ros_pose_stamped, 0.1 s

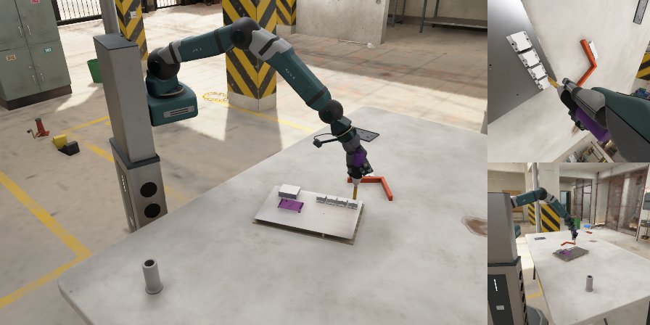R 468 -618 147, -11 -84 -53, 75 28 -59, 0, tips 71 93 77, 22 47 85, 4 41 72. Base. Camera -382 -1406 815, 41 78 -48, 87 -49 -4
pose: {position: {x: 0.4679, y: -0.6183, z: 0.1473}, orientation: {x: 0.388, y: 0.785, z: -0.456, w: 0.157}}
gripper: {position: 0.0000}
thumb: {thumb_x: 0.0706, thumb_y: 0.0933, thumb_z: 0.0775}
index: {index_x: 0.0218, index_y: 0.0471, index_z: 0.0848}
middle: {middle_x: 0.0045, middle_y: 0.0409, middle_z: 0.0724}
base: {forward: 0.0000, left: 0.0000, turn_left: 0.000}

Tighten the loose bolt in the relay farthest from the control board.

pose: {position: {x: 0.4667, y: -0.6188, z: 0.1443}, orientation: {x: 0.388, y: 0.785, z: -0.456, w: 0.159}}
thumb: {thumb_x: 0.0636, thumb_y: 0.0962, thumb_z: 0.0794}
index: {index_x: 0.0218, index_y: 0.0453, index_z: 0.0788}
middle: {middle_x: 0.0055, middle_y: 0.0428, middle_z: 0.0657}
